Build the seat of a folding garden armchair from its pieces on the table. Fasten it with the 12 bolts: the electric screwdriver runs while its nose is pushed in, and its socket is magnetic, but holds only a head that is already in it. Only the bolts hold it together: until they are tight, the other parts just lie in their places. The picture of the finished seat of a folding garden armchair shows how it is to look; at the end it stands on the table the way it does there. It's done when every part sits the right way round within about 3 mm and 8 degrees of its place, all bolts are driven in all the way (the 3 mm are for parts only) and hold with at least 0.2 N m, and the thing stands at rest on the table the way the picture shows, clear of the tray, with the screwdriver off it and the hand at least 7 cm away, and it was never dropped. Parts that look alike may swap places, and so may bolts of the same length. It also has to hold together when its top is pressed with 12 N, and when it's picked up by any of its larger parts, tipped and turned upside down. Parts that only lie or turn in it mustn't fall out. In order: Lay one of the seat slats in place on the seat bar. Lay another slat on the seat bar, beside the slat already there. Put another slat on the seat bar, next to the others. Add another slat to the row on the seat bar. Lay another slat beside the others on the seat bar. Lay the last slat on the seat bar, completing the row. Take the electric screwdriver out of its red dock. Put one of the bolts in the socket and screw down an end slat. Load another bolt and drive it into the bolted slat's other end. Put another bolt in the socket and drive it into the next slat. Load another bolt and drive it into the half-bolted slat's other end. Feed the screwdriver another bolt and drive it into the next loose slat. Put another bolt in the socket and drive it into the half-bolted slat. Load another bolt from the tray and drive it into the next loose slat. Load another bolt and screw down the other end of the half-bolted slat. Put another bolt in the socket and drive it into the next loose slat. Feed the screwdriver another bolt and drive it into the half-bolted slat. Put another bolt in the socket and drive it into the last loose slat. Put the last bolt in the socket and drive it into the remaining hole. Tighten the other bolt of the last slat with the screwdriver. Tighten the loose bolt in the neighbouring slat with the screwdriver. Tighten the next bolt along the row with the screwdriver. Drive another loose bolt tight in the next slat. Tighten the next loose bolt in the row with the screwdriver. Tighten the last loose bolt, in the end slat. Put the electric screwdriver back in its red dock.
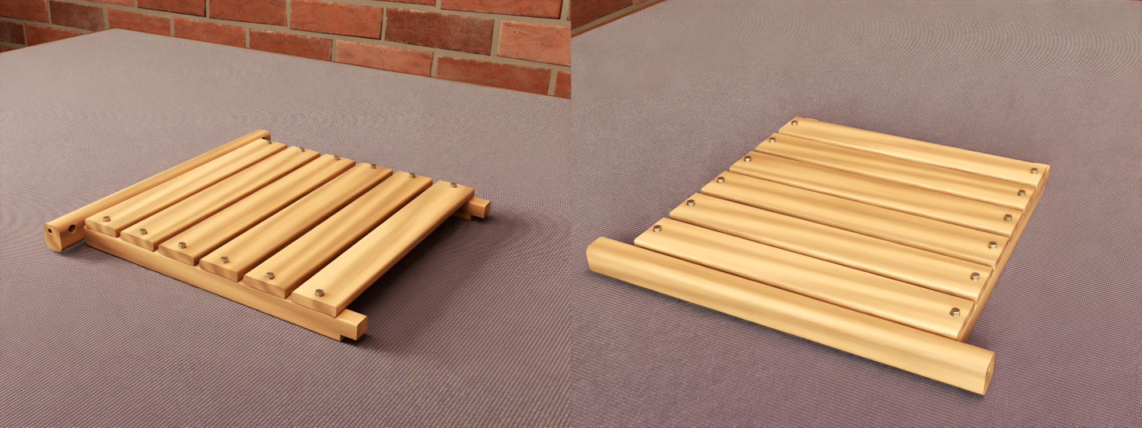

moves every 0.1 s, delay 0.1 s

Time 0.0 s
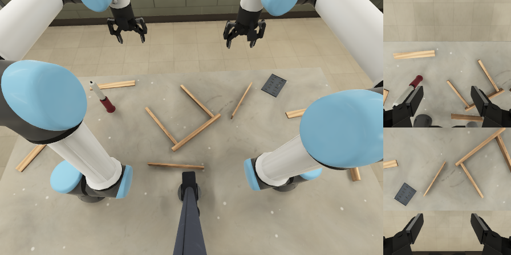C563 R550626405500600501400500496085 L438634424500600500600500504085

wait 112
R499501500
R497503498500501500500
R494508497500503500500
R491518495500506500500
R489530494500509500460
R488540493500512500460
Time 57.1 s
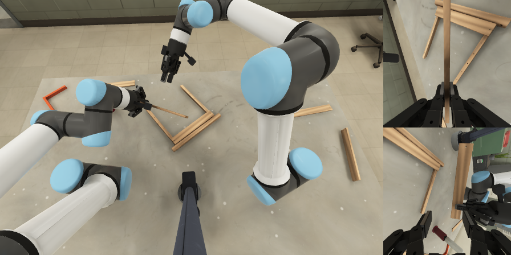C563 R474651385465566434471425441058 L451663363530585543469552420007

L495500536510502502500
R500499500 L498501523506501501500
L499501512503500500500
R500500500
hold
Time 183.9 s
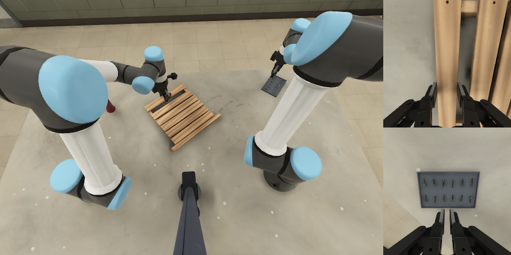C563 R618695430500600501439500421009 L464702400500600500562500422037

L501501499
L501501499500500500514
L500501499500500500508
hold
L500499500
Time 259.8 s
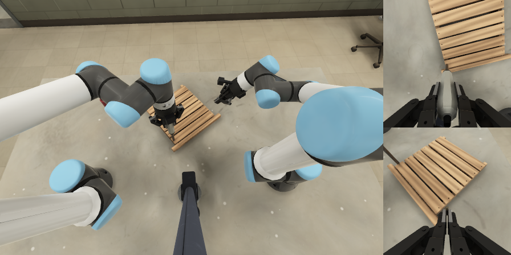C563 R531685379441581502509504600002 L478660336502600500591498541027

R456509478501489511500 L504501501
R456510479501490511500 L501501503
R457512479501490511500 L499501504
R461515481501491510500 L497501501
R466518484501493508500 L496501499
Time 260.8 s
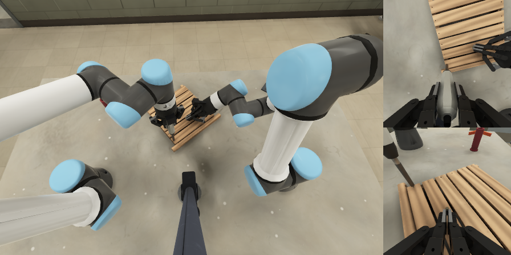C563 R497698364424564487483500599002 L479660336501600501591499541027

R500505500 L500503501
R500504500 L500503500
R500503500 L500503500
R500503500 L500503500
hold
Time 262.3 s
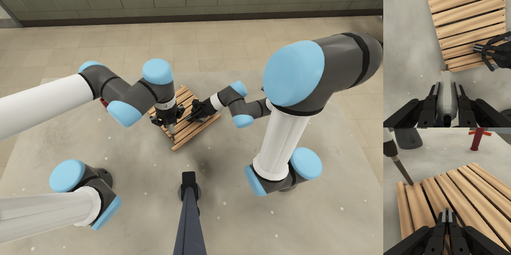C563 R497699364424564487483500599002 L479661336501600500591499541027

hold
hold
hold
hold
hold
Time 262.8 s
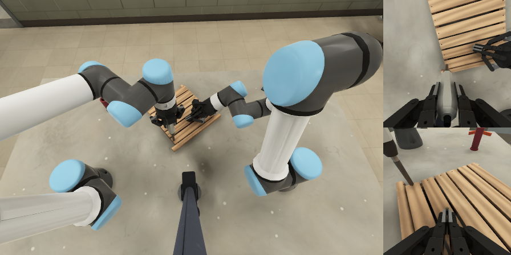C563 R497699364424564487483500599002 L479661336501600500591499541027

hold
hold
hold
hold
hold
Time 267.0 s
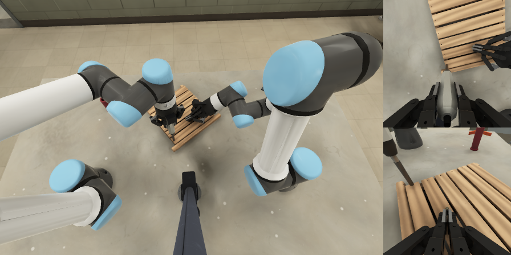C563 R497699364424564487483500599002 L479661336501600500591499541027

L499483503499500499500
L496479507499500497500
L490477517499499491500
R500502500 L484477526499499485500
R500500500 L479482532500500479500
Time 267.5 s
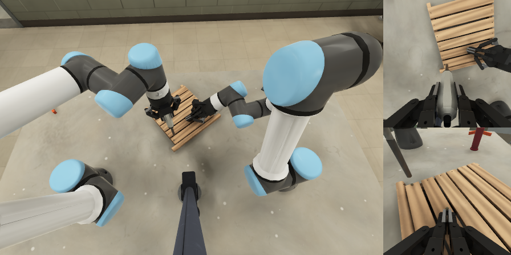C563 R497699364424564488483500599002 L476651342511599498590491542027

R500497500 L477488533503500476500
R500492500 L480495530506499476500
R500489500 L486500524508499480500
R499488500 L493504516507499487500
R499490500 L499507509505499493500
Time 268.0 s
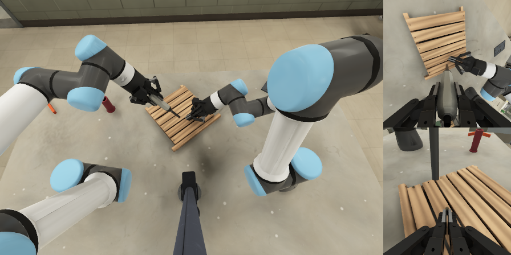C563 R497696364424564488484500599002 L466648357549587505579453540027

R500492500 L503508505
R501495500 L504507502501500499500
R500497500 L504505500
L502503500
L501502500
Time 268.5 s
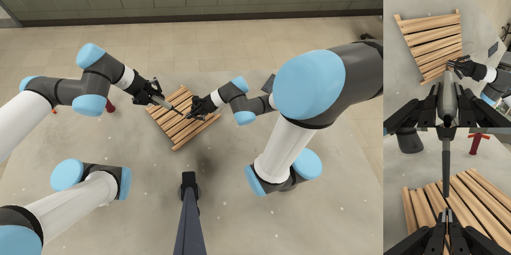C563 R497693364424564488483500599002 L468651359553584508577448538027

L501501500
L501501500
hold
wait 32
L501500500
L501501501
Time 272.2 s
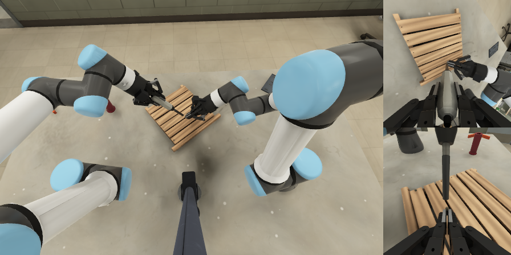C563 R497693364424564488483500599002 L468652359553584508577448538027

L501502501
L502502501
L502502501
L502503501
L502503501
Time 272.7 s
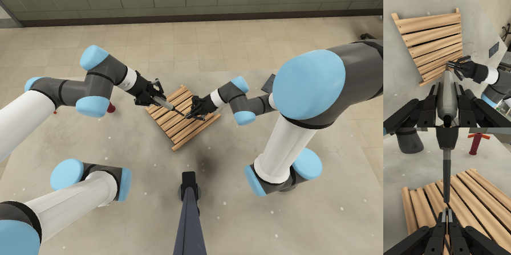C563 R497693364424564488483500599002 L469654359553584508577448538027

L502503501
R500499500 L502502501
L501502501
L501502500
L501502500
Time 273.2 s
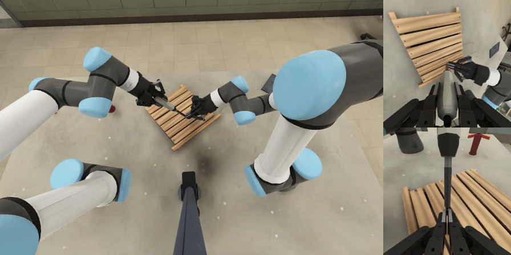C563 R497693364424564488483500599002 L470655360553584508577448538027

L501501501500499499500
L501501501497496499500
R500500500 L501500500494490499500
L501500499489481498500
L500500499484474496500
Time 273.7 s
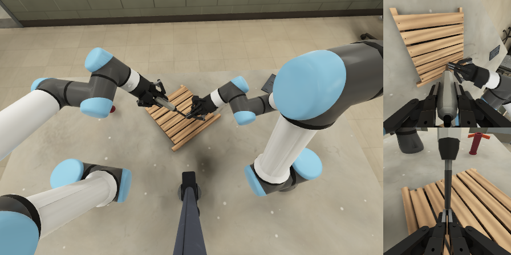C563 R497693364424564488483500599002 L471656360553584508573450546027

L500501500482471496500
L500501500484474497500
L500500500495491499500
L500499500507511501500
L500499501517527503500
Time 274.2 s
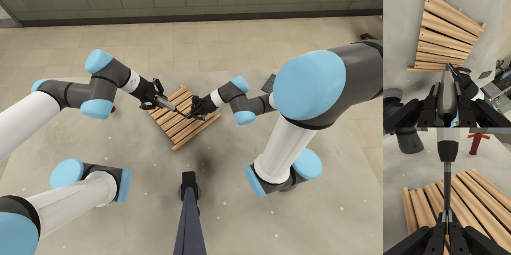C563 R497693364424564488483500599001 L471657360553584508545463581027

L500499501522535504500
L500499500524538504500
L500499500524538504500
L500499500524538504500
L500500500522535504500
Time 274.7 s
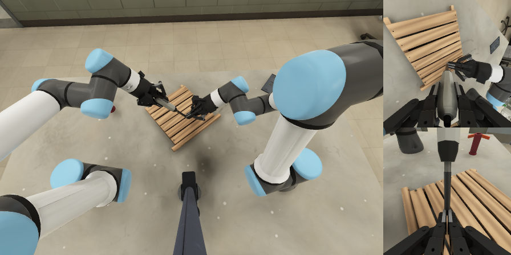C563 R497693364424564488484500599002 L471657360553584508582446521027

L500500500513521503500
L500500500503504501500
L500500500493489499500
L500500500487479498500
L500500500484475497500
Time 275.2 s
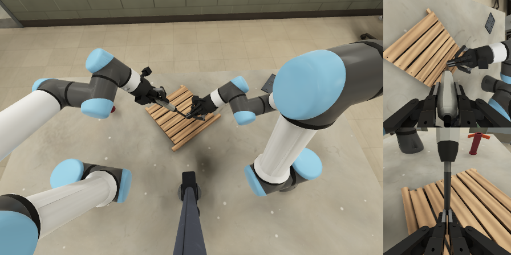C563 R497693364424564488483500599002 L471657360553584508584448487027

L500500500485475497500
L500500500488480498500
L500500500492487498500
L500500500496493499500
hold
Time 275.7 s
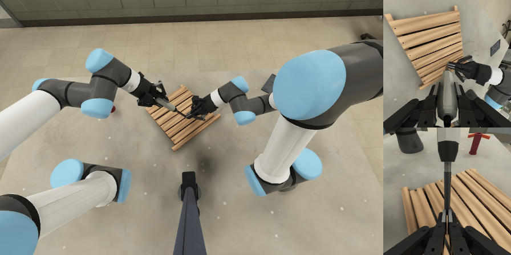C563 R497693364424564488483500599002 L471657360553584508577448536027

hold
hold
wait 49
R500500500500500500514
R500500500500500500509
hold
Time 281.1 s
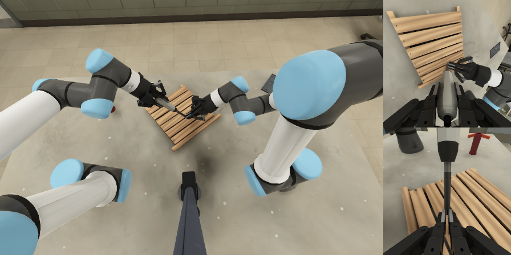C563 R497693364424564488484500599019 L471657360553584508577448538027

hold
hold
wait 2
R502499501 L499498500
R504497501
R508493501 L498494500
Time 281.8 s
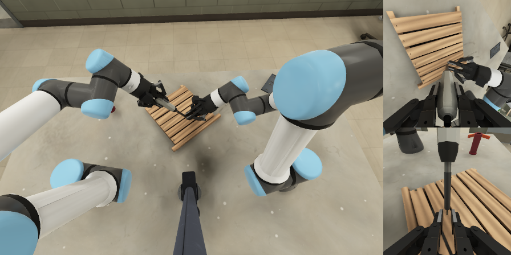C563 R497693364424564488484500599015 L471657360553584508577448538027

R512488502 L496490499
R518483505 L499481501499500501500
R522479507500500499500 L505473505497500503500
R529477511500502497500 L517465511496501507500
R535479515500504495500 L531460516494501509500
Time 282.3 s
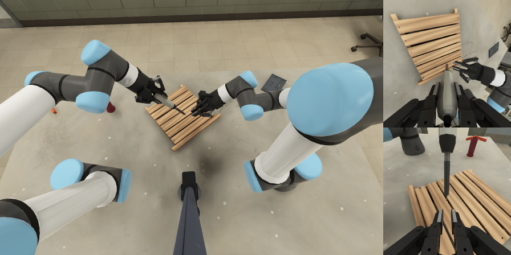C563 R505685366424564488484499599015 L471649361551586507578451539027

R539484519499505492500 L545465520493501512500
R542488522499507490500 L555474522494501513500
R544492523499508489500 L561489522496500513500
R545494524499508488495 L563502521498500513500
R545497523499509488500 L559516516499500514500
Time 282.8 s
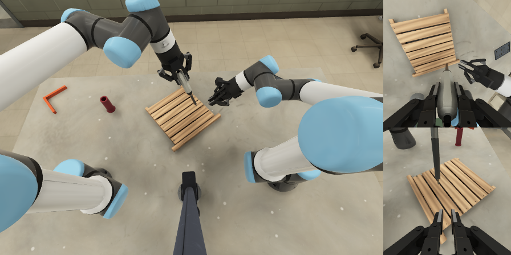C563 R525677375431572495494501600015 L492634370531595497587473542027

R546498524499509488500 L555526511501501514500
R545500525498509488500 L545532506502501512500
R544501525498509488500 L533533502503500509500
R545503525498509489500 L521527500503500506500
R544503525498509489500 L510517500
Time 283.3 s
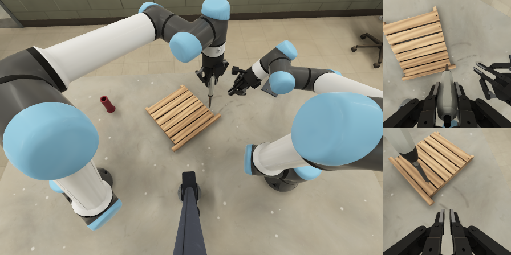C563 R552676388449586503513504599010 L523648376503600498591498541027

R544505525498509488500 L503508500500500500500
R544505525498509488500 L500504500
R545506525498510489500 L499502500
R546507525498510489500
R545508524497510489500 L500500500
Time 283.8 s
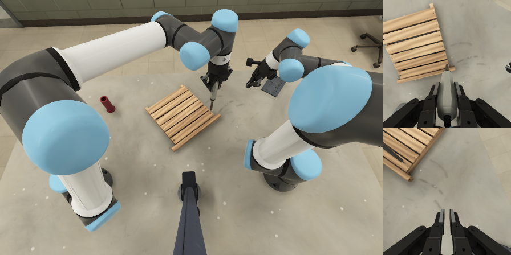C563 R573678400465593506529504596010 L526653376501600499591499541027

R544510524497509489500 L500501500
R544512524497509489500
R545514525497510489500 L500501500
R544516525497510489500
R542519523497509489500 L500501500
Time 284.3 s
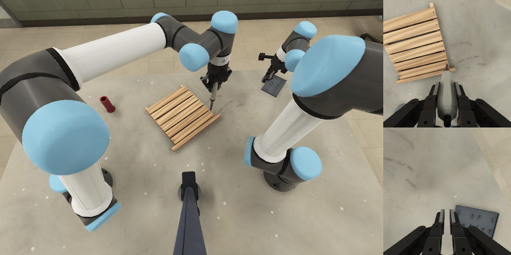C563 R600684413485599504547503588010 L525655376501600499591499541027

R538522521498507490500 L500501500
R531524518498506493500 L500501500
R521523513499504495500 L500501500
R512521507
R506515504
